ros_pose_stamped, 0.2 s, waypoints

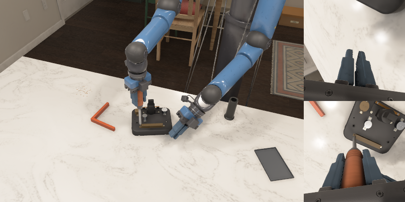R 599 29 954, 0 1 -100, -100 6 0, 32. L 550 188 842, 68 -20 -71, -60 41 -69, 9. Base. Camera 1082 658 1674, -49 -55 -68, -75 66 0
right_pose: {position: {x: 0.5985, y: 0.0293, z: 0.9542}, orientation: {x: -0.687, y: 0.727, z: 0.003, w: 0.004}}
right_gripper: {position: 0.0316}
left_pose: {position: {x: 0.5497, y: 0.1877, z: 0.8421}, orientation: {x: -0.469, y: 0.795, z: -0.279, w: 0.264}}
left_gripper: {position: 0.0093}
base: {forward: 0.0000, left: 0.0000, turn_left: 0.000}

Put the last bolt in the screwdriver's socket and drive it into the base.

right_pose: {position: {x: 0.5991, y: 0.0285, z: 0.9512}, orientation: {x: -0.687, y: 0.727, z: 0.003, w: 0.005}}
right_gripper: {position: 0.0000}
left_pose: {position: {x: 0.5483, y: 0.1894, z: 0.8405}, orientation: {x: -0.356, y: 0.881, z: -0.183, w: 0.251}}
left_gripper: {position: 0.0097}
